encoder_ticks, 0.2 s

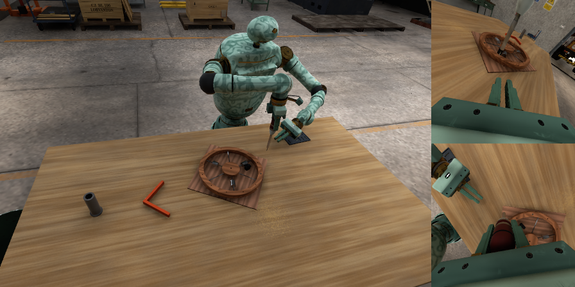R joints 122 39 -95 96 -109 108 -39, 542 -171 997, 4 10 -99, 88 -47 -1, 35. L joints 70 32 -79 100 -80 29 -44, 499 -64 839, 8 -94 -34, -96 -17 23, 10. Torso joints 215. Base. Camera 1128 -873 1631, -62 41 -66, 50 86 6
3435,2495,971,3146,805,3280,1600,35,2842,2411,1146,3181,1136,2377,1549,10,215,0,0,2048

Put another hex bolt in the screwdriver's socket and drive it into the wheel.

3431,2517,951,3077,784,3279,1601,25,2979,2446,1027,3226,1015,2411,1863,10,215,0,0,2048
